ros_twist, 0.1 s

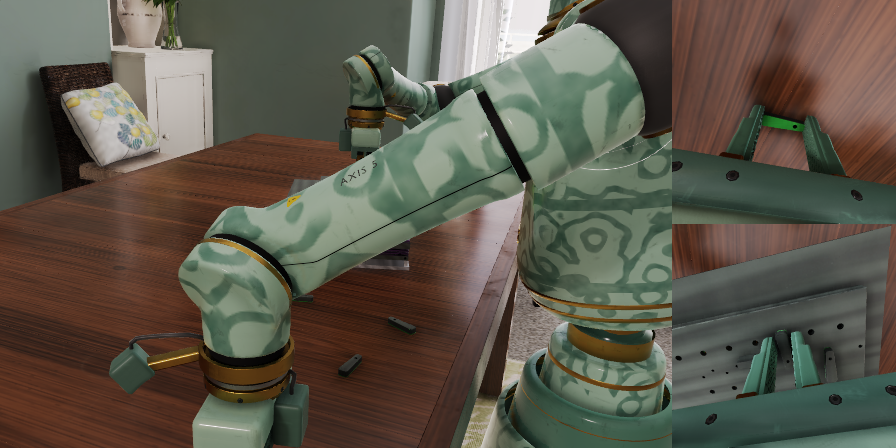R 438 -31 98, 0 1 -100, -35 94 1, 17. L 298 632 12, 0 0 -100, 24 -97 0, 42. Base. Camera 97 986 391, 34 -89 -31, -93 -37 4

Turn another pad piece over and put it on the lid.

right_twist: {linear: {x: 0.002, y: 0.003, z: 0.088}, angular: {x: 0.06, y: 0.03, z: 0.01}}
right_gripper: {position: 0.017}
left_twist: {linear: {x: 0.006, y: -0.013, z: 0.104}, angular: {x: -0.05, y: 0.01, z: 0.07}}
left_gripper: {position: 0.032}
cmd_vel: {linear: {x: 0.000, y: 0.000}, angular: {z: 0.00}}
